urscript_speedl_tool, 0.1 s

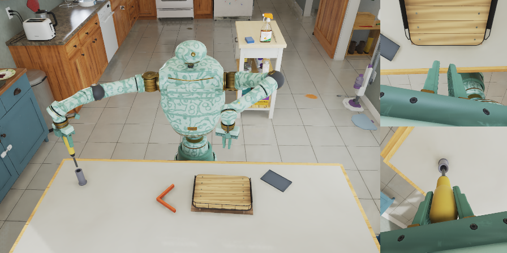R -672 1006 1215, -1 100 -1, 83 0 -55, 34. L 149 1034 1192, -1 100 0, -95 0 32, 16. Base. Camera 1305, -2 60 80, 100 4 0

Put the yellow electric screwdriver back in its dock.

speedl(in_tool([0.001, -0.001, 0.117, 0.00, 0.00, 0.00]), a=5) # right
rq_move(254) # right
speedl(in_tool([0.000, 0.000, 0.000, 0.00, 0.00, 0.00]), a=5) # left
rq_move(218) # left
set_base([0.000, 0.000, 0.00])
